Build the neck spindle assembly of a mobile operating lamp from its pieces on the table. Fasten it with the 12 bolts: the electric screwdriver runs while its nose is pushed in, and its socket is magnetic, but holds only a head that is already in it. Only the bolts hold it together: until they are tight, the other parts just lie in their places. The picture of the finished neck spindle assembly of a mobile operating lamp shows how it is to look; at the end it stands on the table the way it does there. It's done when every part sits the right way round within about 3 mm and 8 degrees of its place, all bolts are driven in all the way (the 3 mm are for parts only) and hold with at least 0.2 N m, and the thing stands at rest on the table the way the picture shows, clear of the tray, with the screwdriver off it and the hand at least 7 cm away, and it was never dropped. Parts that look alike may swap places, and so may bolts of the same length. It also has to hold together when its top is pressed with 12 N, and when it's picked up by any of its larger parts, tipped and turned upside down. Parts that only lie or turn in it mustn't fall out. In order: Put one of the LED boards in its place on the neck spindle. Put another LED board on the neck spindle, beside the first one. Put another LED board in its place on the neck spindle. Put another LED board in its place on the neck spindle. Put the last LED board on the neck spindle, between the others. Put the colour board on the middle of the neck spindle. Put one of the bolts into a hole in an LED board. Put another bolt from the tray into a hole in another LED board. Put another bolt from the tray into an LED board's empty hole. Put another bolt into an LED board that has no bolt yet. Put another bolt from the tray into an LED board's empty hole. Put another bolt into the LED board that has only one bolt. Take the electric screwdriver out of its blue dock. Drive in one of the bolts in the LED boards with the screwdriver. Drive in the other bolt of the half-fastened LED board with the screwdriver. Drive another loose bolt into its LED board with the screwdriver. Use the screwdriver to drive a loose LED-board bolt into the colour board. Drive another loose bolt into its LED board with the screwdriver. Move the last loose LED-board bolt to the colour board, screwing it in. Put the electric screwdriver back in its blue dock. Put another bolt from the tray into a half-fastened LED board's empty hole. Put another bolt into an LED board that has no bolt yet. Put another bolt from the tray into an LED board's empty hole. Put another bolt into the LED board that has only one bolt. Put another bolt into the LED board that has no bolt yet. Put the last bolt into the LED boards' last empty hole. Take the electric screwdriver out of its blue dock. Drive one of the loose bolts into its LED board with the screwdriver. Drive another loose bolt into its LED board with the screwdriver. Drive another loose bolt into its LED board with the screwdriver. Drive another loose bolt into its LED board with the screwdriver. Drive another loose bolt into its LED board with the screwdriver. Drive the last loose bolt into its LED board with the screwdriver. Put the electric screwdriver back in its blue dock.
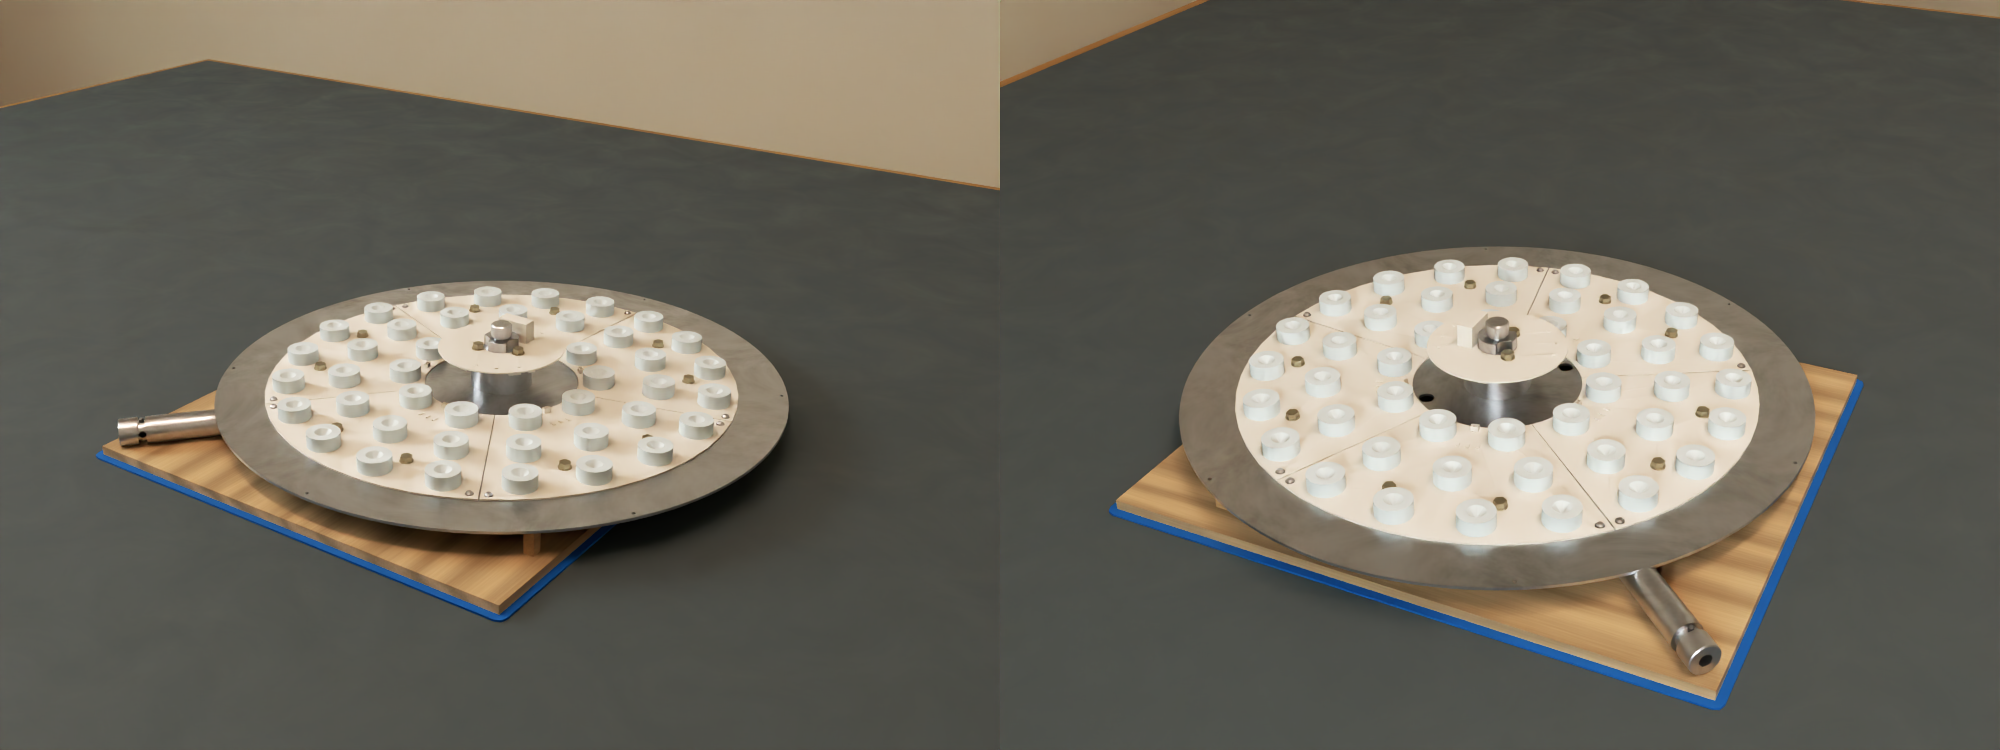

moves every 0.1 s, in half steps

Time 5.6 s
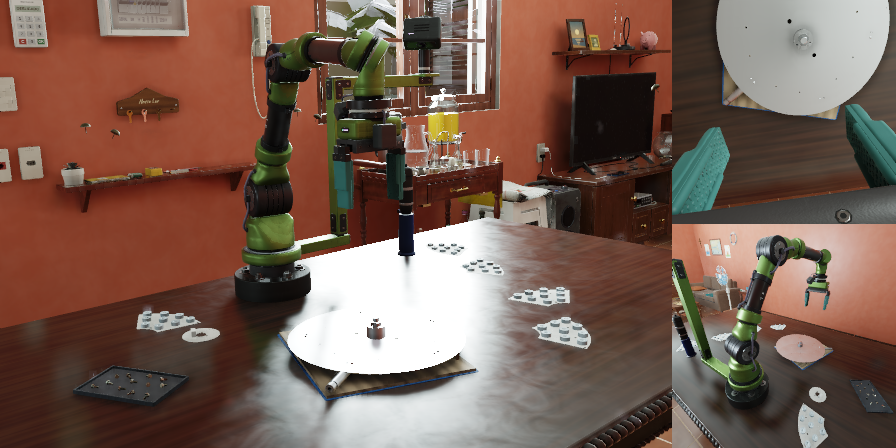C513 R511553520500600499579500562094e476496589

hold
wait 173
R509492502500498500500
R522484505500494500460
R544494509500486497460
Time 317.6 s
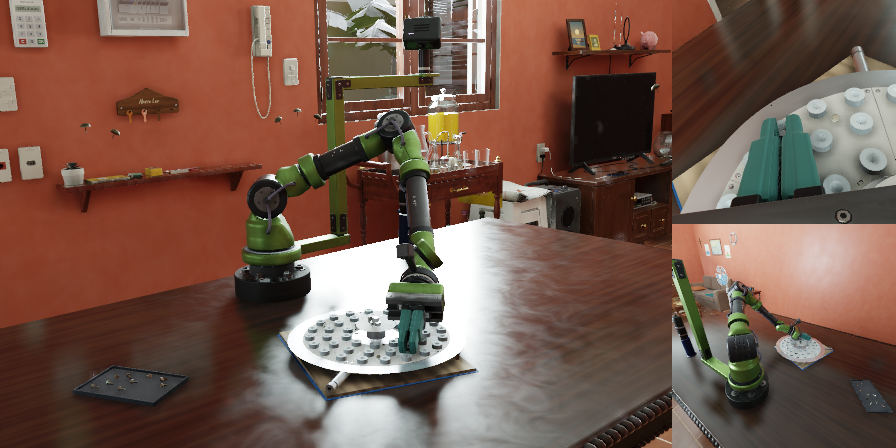C513 R524611510477540411403501526006e531533616

hold
hold
hold
hold
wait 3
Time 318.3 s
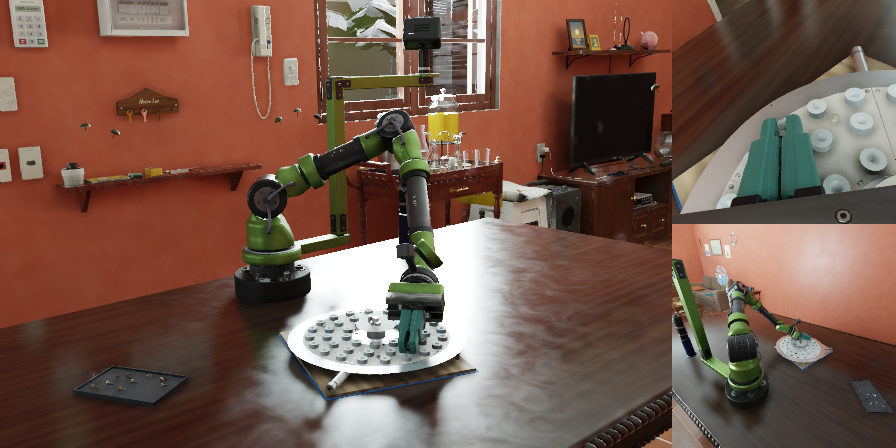C513 R524611510477540411403501526006e531533616

R500502500500500500514
R500502500500500500506
hold
hold
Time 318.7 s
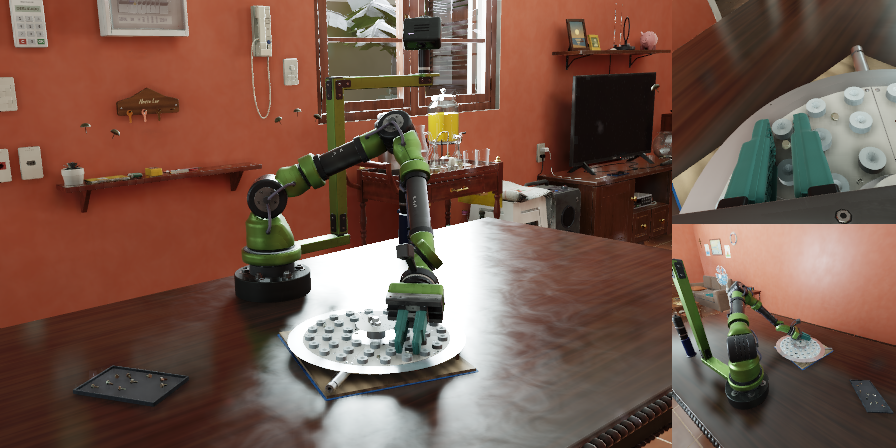C513 R524611510477540411403501526017e531533617

hold
hold
hold
R500496500
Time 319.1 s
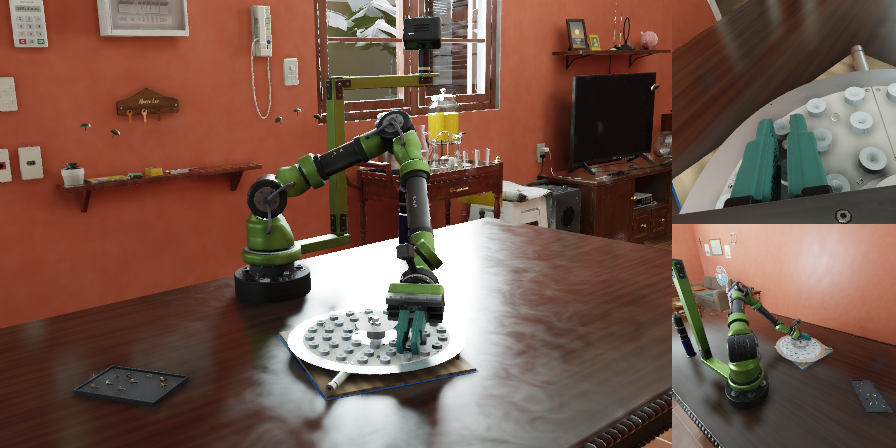C513 R524611510477540411403501526012e531533616

R499494502
R500494503
R502494504500500500512
R502492507
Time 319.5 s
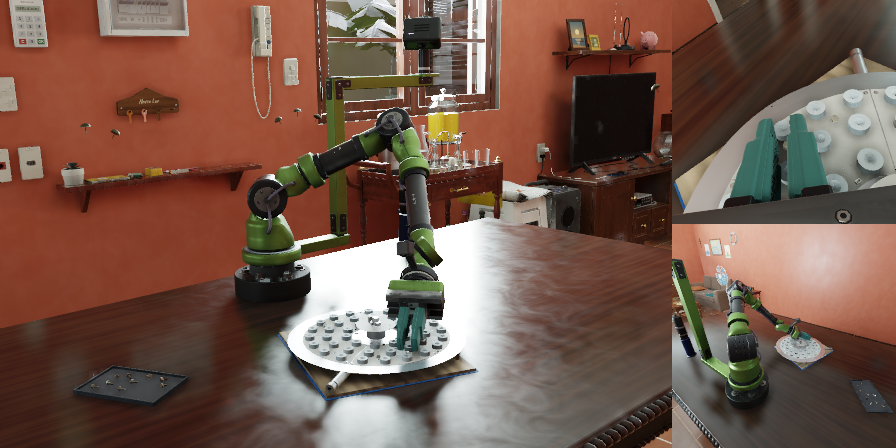C513 R524609511477540411403501526012e530532617

R502488507
R501488506
R499490504
R500490503
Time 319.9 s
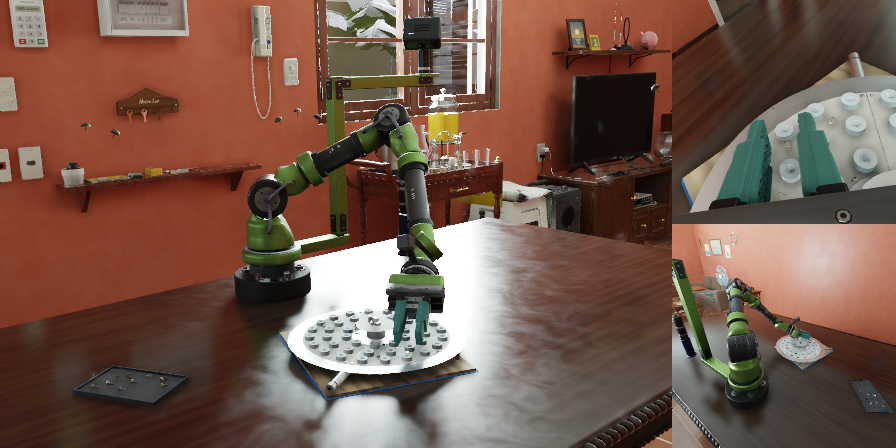C513 R525607512477540411403501526024e529530618

R500492500
R498496499
R498498499
hold
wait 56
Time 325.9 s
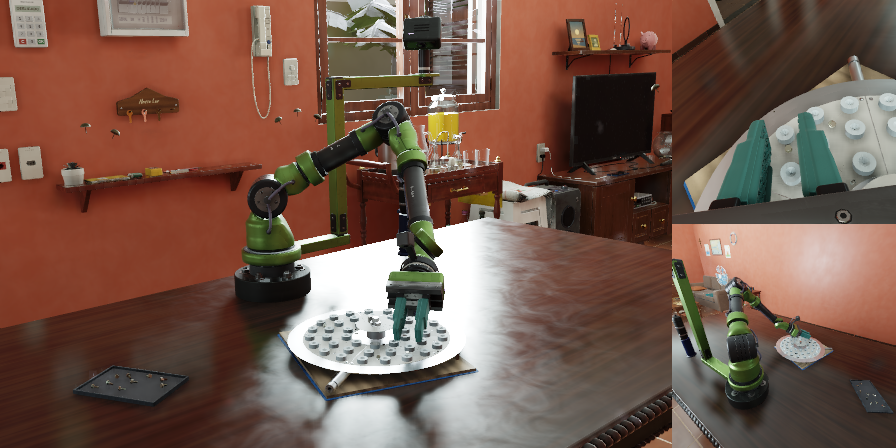C513 R524606512477540411403501526024e529529618

R498496499
R492482501503502500500
R478470498508506499500
R455470490515514497500
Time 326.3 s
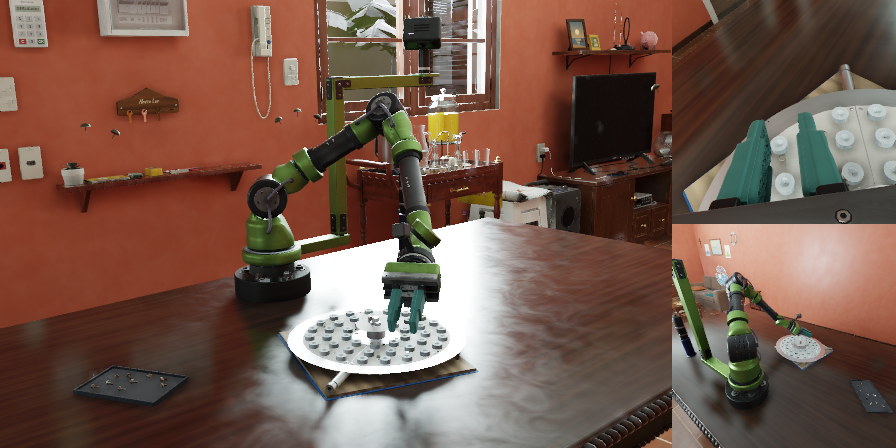C513 R521602512474544414404501529024e526524617

R431476484519520495500
R415482482523524493500
R406486480525526491500
R404490480523526490500
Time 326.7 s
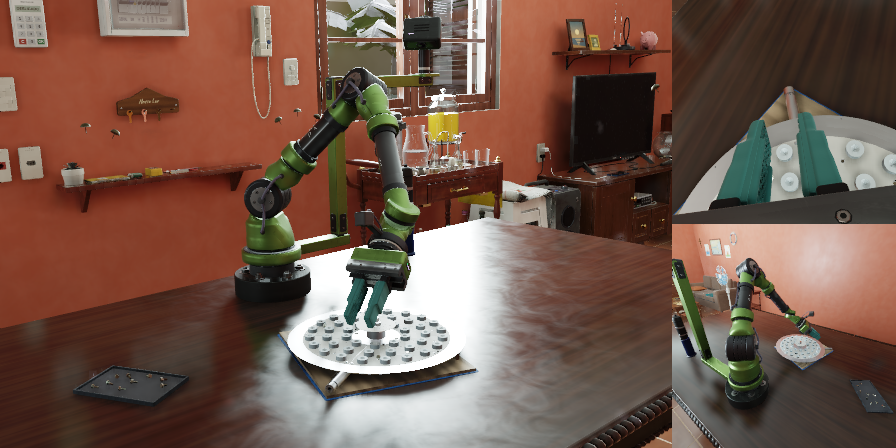C513 R502598507463560429411500546024e513511604

R403492485523528487500
R402496489521528486500
R402502489521528486500
R400506488521526483500
